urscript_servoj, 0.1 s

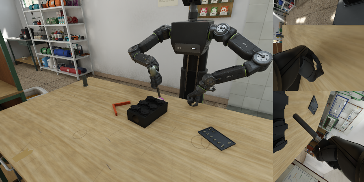R joints 60 31 -78 97 10 -32 -22, 633 -6 220, 94 -4 -35, 2 100 -8, 0, tips 31 55 85, 16 28 63, 5 26 63, -7 22 60, -18 22 59. L joints 39 59 -80 117 48 -40 -55, 394 165 21, 52 12 -84, 25 92 29, 0, tips 15 -34 89, 16 -45 91, 6 -37 56, -8 -35 51, -18 -34 45. Torso joints 751. Base. Camera 1338 426 577, -72 -55 -42, -59 81 -5
servoj([1.0487, 0.5390, -1.3543, 1.6914, 0.1808, -0.5521, -0.3923]) # right
rq_move(255) # right
set_thumb([0.031, 0.055, 0.085]) # right
set_index([0.016, 0.028, 0.063]) # right
set_middle([0.005, 0.026, 0.063]) # right
set_ring([-0.007, 0.022, 0.060]) # right
set_little([-0.018, 0.022, 0.059]) # right
servoj([0.6800, 1.0290, -1.4017, 2.0443, 0.8387, -0.7014, -0.9580]) # left
rq_move(255) # left
set_thumb([0.015, -0.034, 0.089]) # left
set_index([0.016, -0.045, 0.091]) # left
set_middle([0.006, -0.037, 0.056]) # left
set_ring([-0.008, -0.035, 0.051]) # left
set_little([-0.018, -0.034, 0.045]) # left
set_torso([0.751])
set_base([0.000, 0.000, 0.0000])

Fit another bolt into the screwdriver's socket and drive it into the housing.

servoj([1.1101, 0.5160, -1.4145, 1.7392, 0.3460, -0.5641, -0.4071]) # right
set_thumb([0.028, 0.058, 0.084]) # right
set_index([0.018, 0.037, 0.045]) # right
set_middle([0.004, 0.038, 0.047]) # right
set_ring([-0.008, 0.036, 0.043]) # right
set_little([-0.018, 0.033, 0.038]) # right
servoj([0.4323, 0.9777, -1.2555, 2.0694, 0.3209, -0.5614, -0.6595]) # left
set_thumb([0.016, -0.035, 0.089]) # left
set_index([0.016, -0.044, 0.090]) # left
